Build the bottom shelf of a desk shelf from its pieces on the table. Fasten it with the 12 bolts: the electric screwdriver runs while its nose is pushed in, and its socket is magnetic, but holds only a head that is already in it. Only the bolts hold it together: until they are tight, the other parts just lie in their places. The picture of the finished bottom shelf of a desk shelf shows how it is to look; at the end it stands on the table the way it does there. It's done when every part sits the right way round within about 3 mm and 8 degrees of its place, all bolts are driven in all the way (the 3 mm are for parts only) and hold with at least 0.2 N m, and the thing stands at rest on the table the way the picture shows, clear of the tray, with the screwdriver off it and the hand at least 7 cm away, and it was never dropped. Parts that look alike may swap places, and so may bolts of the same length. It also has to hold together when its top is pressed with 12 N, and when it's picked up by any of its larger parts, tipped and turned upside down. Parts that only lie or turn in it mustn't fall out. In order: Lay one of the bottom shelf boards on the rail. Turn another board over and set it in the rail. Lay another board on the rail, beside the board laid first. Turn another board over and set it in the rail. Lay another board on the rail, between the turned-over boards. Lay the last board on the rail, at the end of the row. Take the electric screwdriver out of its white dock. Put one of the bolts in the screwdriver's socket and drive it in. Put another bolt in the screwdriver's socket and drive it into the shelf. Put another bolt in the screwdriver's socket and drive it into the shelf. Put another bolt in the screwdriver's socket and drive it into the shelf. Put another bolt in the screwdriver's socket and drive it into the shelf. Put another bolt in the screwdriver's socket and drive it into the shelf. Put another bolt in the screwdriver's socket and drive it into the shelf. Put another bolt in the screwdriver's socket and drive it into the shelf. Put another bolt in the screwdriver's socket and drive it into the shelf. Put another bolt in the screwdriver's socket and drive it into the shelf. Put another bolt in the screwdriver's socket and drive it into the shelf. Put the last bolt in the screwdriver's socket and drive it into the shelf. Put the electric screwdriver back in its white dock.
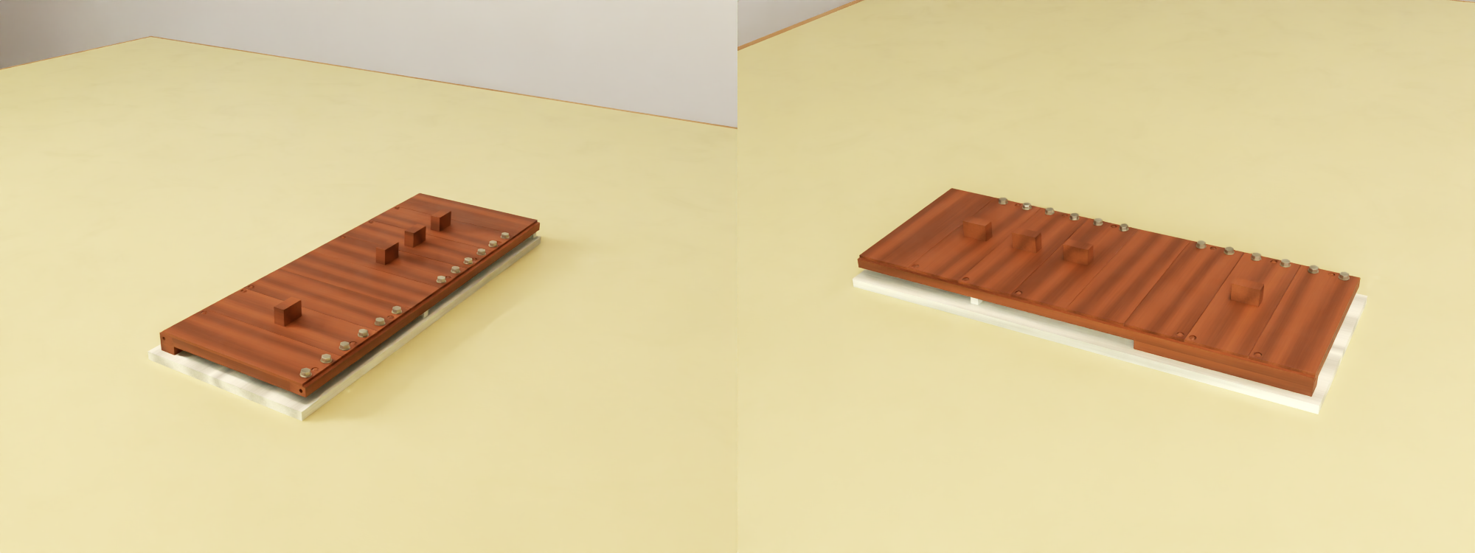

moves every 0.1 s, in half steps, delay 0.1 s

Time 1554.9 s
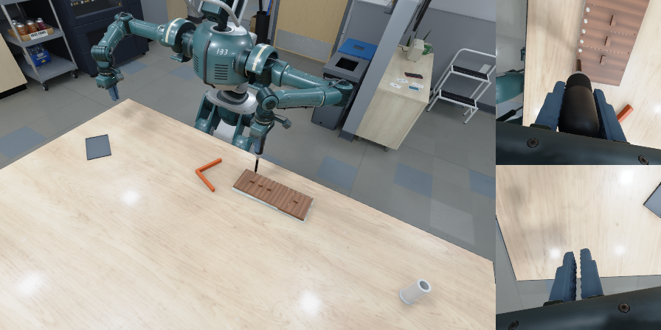C546 R362684527500600501466501406007e365624602 L529673442500600500448500415033e599622468

L500504500
L500502498
hold
hold
L502500500
L502500502
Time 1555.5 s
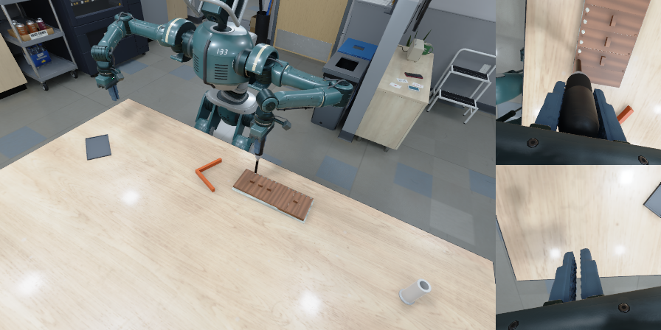C546 R362684527500600501466501406007e365624602 L529674441500600500448500415033e599622468

L502500504
L500500504
L498498502
hold
L498498498
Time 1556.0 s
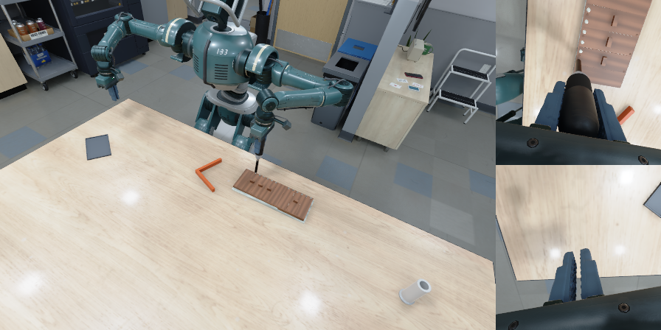C546 R362684527500600501466501406007e365624602 L530674442500600500448500415033e599622468

hold
hold
L500500500
hold
hold
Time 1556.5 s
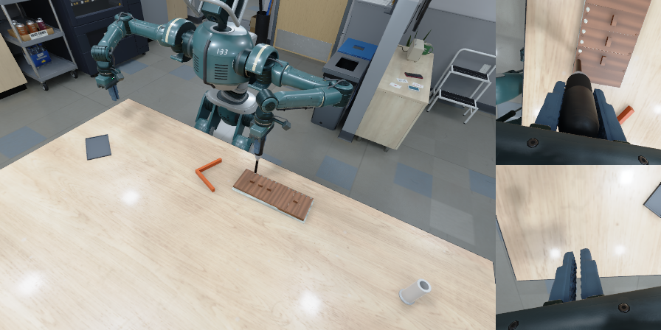C546 R362684527500600501466501406007e365624602 L529674442500600500448500415033e599622468

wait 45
L502500502
L502502502
L500504500
L500504500
L500504500
